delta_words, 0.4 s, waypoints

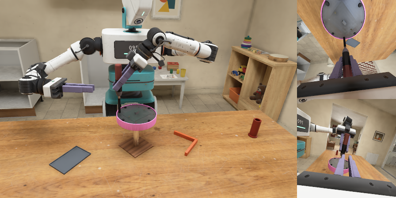R -224 347 789, 100 1 0, 0 -10 -100, 15. L -121 339 808, -61 78 -10, 16 1 -99, 28. Base. Camera 655, 2 44 90, 100 -4 0

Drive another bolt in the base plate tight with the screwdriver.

R right 0 tipaway 0 L left 1 away 4 tipaway 0 close 9 B500500500
